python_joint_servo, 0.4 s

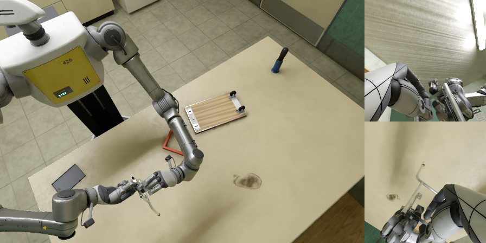R joints 62 50 -66 93 -66 43 -51, 614 23 1073, 8 100 -1, 2 -1 -100, 4, tips 17 36 122, 18 66 124, 7 47 80, -11 43 71. L joints 33 15 -6 75 143 -70 -79, 638 15 1074, -2 -100 -1, -11 1 -99, 0, tips 19 -45 121, 20 -56 122, 7 -49 67, -12 -47 60. Torso joints 774. Base. Camera 881 89 1894, -42 23 -88, 56 83 -5
right.servo_j([1.076, 0.876, -1.149, 1.616, -1.149, 0.744, -0.889])
right.gripper.move(0.004)
right.move_thumb(0.017, 0.036, 0.122)
right.move_index(0.018, 0.066, 0.124)
right.move_middle(0.007, 0.047, 0.080)
right.move_ring(-0.011, 0.043, 0.071)
left.servo_j([0.568, 0.267, -0.106, 1.304, 2.497, -1.218, -1.379])
left.gripper.move(0.000)
left.move_thumb(0.019, -0.045, 0.121)
left.move_index(0.020, -0.056, 0.122)
left.move_middle(0.007, -0.049, 0.067)
left.move_ring(-0.012, -0.047, 0.060)
torso.move(0.774)
base.move(0.000, 0.000, 0.000)

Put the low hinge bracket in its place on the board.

right.gripper.move(0.000)
right.move_thumb(0.019, 0.044, 0.122)
right.move_index(0.020, 0.058, 0.124)
left.move_thumb(0.020, -0.062, 0.113)
left.move_index(0.024, -0.039, 0.111)
